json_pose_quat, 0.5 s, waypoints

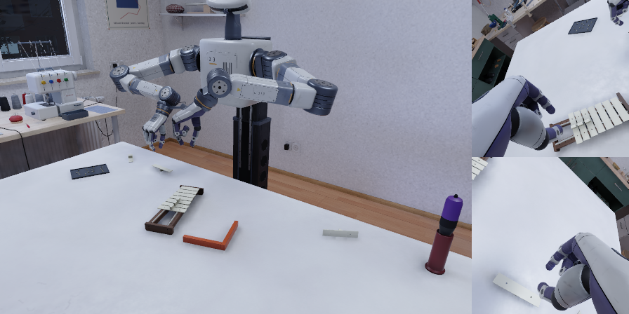R 387 -146 114, 0 0 -100, 100 0 0, 11, tips 16 28 123, 16 65 124, 6 43 73, -10 40 65, -22 40 58. L 540 184 254, 1 -2 -100, -46 89 -2, 9, tips 15 -29 125, 16 -64 125, 6 -43 74, -10 -40 66, -22 -39 60. Base. Camera 1266 907 617, -75 -54 -38, -59 81 1
{"right": {"position": [0.387, -0.146, 0.114], "rotation": [0.001, 0.708, 0.707, 0.000], "gripper": 0.011, "thumb": [0.016, 0.028, 0.123], "index": [0.016, 0.065, 0.124], "middle": [0.006, 0.043, 0.073], "ring": [-0.010, 0.040, 0.065], "little": [-0.022, 0.040, 0.058]}, "left": {"position": [0.540, 0.184, 0.254], "rotation": [0.005, -0.238, 0.971, -0.011], "gripper": 0.009, "thumb": [0.015, -0.029, 0.125], "index": [0.016, -0.064, 0.125], "middle": [0.006, -0.043, 0.074], "ring": [-0.010, -0.040, 0.066], "little": [-0.022, -0.039, 0.060]}, "base": [0.000, 0.000, 0.000]}

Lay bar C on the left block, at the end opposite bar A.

{"right": {"position": [0.373, -0.140, 0.069], "rotation": [0.001, 0.711, 0.704, 0.001], "gripper": 0.023, "thumb": [0.015, 0.021, 0.124], "index": [0.015, 0.073, 0.125], "middle": [0.006, 0.044, 0.073], "ring": [-0.010, 0.040, 0.066], "little": [-0.022, 0.039, 0.060]}, "left": {"position": [0.520, 0.200, 0.293], "rotation": [0.000, -0.258, 0.966, 0.001], "thumb": [0.015, -0.030, 0.124], "index": [0.015, -0.064, 0.125]}}
